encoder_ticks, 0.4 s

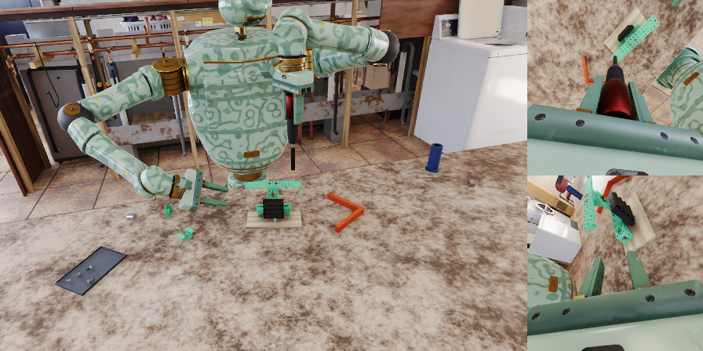R joints 84 63 -109 111 -35 39 -75, 402 -130 846, -5 91 -42, 78 -23 -58, 35. L joints 116 24 -80 102 153 -129 -124, 448 71 1085, 1 0 -100, -94 -33 -1, 35. Torso joints 261. Base. Camera 1264 -163 1392, -86 16 -49, 21 98 -5
2999,2761,811,3308,1648,2496,1197,35,3368,2321,1142,3205,3791,581,642,35,261,0,0,2048

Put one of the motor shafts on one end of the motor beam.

3140,2922,650,3373,1642,2501,1607,35,3402,2494,1114,3269,3836,559,673,1,261,0,0,2048
